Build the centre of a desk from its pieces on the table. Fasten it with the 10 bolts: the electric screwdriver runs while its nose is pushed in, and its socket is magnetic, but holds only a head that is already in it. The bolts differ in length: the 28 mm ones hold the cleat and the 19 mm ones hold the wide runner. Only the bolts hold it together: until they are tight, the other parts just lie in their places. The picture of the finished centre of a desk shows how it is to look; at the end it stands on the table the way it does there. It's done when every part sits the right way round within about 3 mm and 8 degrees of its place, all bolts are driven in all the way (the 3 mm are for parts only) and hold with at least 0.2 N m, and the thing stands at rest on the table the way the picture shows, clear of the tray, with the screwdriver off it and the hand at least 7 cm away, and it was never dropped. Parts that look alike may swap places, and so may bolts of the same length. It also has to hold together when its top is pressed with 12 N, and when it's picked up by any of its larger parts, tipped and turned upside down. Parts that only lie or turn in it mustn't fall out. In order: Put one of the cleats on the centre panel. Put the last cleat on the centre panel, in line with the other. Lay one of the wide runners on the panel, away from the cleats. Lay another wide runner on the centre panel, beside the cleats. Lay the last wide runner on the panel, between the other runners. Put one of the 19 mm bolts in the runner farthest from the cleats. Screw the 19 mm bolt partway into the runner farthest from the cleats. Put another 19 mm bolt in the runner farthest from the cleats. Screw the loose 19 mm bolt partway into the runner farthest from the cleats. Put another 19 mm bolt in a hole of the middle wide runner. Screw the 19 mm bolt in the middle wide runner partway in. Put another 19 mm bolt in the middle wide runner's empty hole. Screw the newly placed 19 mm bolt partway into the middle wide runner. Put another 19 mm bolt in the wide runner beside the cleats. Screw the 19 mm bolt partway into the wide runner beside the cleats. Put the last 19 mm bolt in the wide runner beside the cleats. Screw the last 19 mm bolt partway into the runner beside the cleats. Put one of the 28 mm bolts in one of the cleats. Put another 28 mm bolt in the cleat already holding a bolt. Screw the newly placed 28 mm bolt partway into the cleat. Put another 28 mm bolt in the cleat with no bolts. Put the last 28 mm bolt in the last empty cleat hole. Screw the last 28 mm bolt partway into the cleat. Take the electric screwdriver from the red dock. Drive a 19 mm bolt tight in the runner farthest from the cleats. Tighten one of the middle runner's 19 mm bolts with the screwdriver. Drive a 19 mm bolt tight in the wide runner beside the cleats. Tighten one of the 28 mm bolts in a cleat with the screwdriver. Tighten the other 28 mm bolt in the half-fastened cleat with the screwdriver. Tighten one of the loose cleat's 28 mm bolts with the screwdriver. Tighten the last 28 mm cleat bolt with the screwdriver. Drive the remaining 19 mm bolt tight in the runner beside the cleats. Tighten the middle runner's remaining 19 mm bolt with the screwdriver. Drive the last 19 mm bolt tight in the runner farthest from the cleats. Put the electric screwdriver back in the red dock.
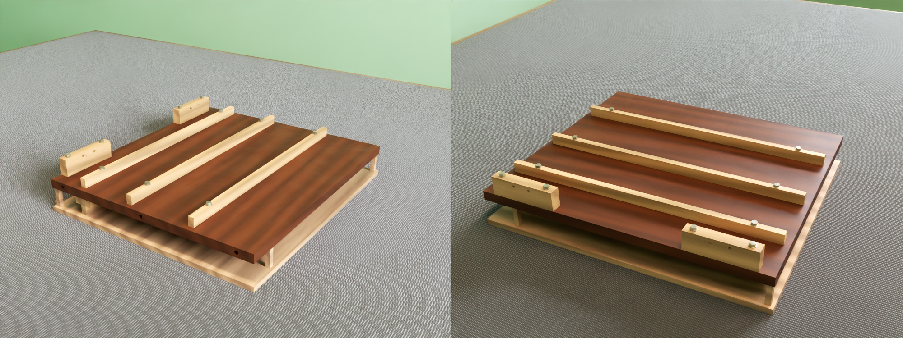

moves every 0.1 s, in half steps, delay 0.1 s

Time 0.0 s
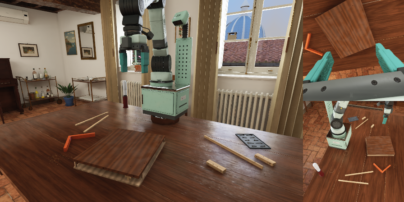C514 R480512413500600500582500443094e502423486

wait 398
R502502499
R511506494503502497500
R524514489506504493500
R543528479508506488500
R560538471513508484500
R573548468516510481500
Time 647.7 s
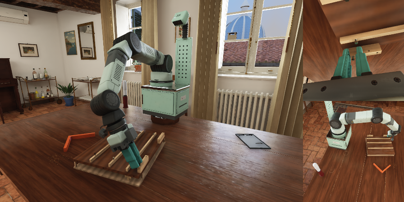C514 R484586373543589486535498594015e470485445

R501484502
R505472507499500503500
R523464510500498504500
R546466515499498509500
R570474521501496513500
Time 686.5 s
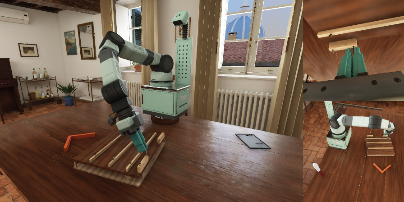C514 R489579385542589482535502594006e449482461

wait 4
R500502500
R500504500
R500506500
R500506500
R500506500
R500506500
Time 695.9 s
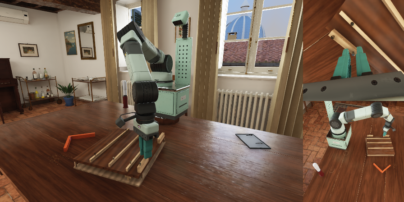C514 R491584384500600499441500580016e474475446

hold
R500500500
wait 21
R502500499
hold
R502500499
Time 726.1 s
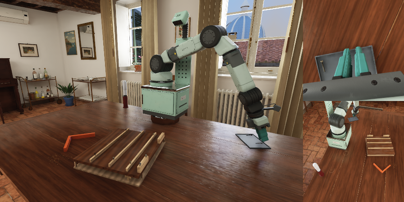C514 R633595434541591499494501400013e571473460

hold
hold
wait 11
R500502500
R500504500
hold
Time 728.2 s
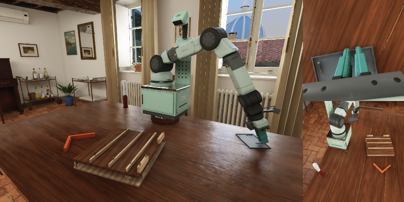C514 R632598433541591499495501400013e570476458

R500504500
R500504500
R500504500
R500504500
R500504500
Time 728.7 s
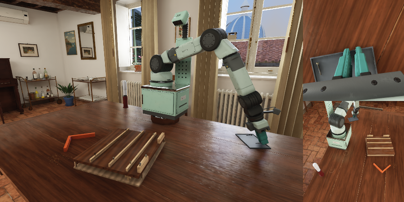C514 R633599433541591499495501400013e570477458

R500504500
R500506500
hold
R500504500
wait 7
R500502500500500500497
hold
hold
R500504500500500500497
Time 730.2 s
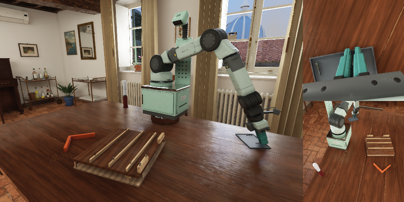C514 R633599433541591498495501400009e570477458

hold
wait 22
R500502500
R500498500e505496507
R498492501500498500500
R499484503500492500500
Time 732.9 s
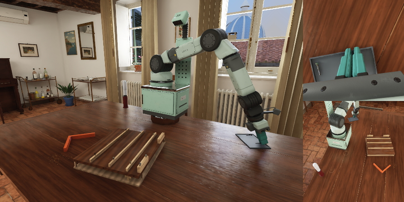C514 R633599433541591498495501400006e571477459

R496480501499482503500
R494482502498468505500
R493488505498456507500
R492494507500448504500
R492498507501442504500
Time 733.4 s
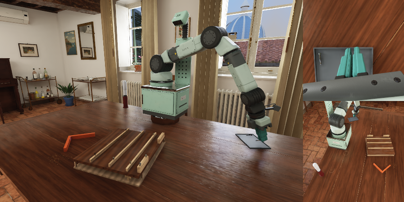C514 R631595434537592507518500402006e572475461

R491498505501440502500
R489498506502438499500
R489500506504440499500
R491502504503444497500
R493506505505454496500
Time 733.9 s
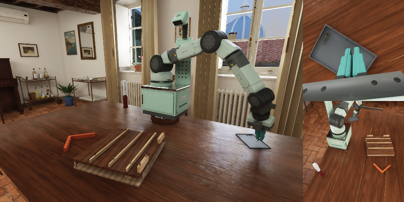C514 R629594435527593526568501426006e571480457

R493510503503466497500
R497514503503480497500
R499514503502490499500
R500510500500496500500
R500506500
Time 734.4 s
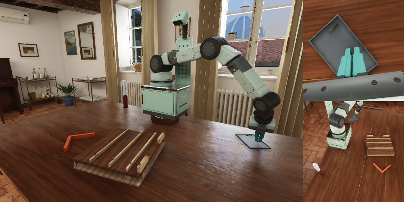C514 R628597436521591535585501448006e570487454

R500504500
R500504500
hold
hold
hold
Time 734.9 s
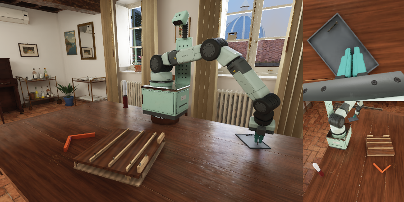C514 R628598436521591535586500448006e570488454

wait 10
R500502500
R500504500
R500504500
R500502500
R500502500
R500504500
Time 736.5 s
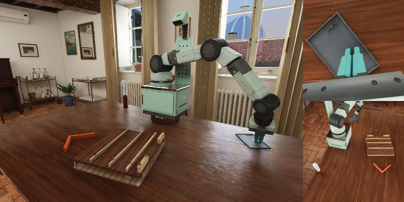C514 R628599436521591535586500448006e570489454

hold
R500504500
hold
hold
R500502500
hold
hold
hold
hold
hold
hold
R500502500500500500507
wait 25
R501502502e484506485
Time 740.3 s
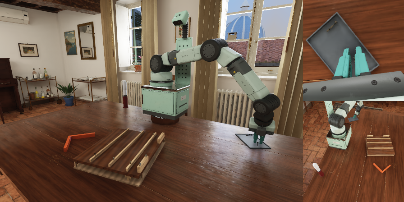C514 R628599436521591535586500448013e570489454

Re470510473
Re465514469
Re465518470
Re466520472
Re467522474
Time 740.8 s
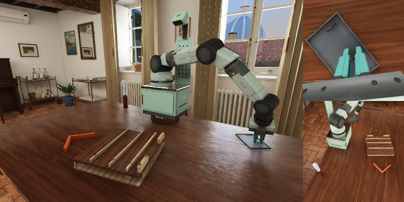C514 R628599436521591535586500448013e564491448

Re467526474
Re465530475
Re468528478
R500498500
R498492501500500500500
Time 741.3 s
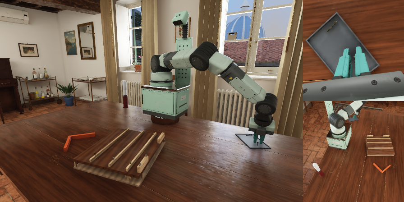C514 R628599436521591535585500448013e555497442

R500484500495500504500
R499482498488500509500
R499484498476500516500
R497488497465500522500
R497494497457502527500
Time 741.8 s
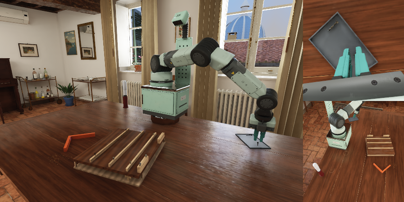C514 R627596436515595526585501448013e558490445

R496498495452502531500e582456580
R498498494450502532500
R497498493448502533500
R498496494448502533500
R498494494446500533500
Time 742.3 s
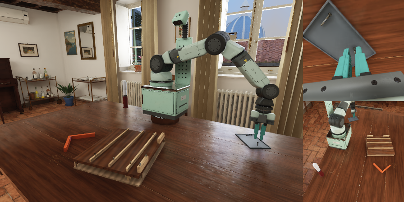C514 R626595435487598484584502446013e580480466

R498494494446500531500
R499496496449500530500
R499498496454502526500
R497502497463502521500e526562541
R497506497474500516500
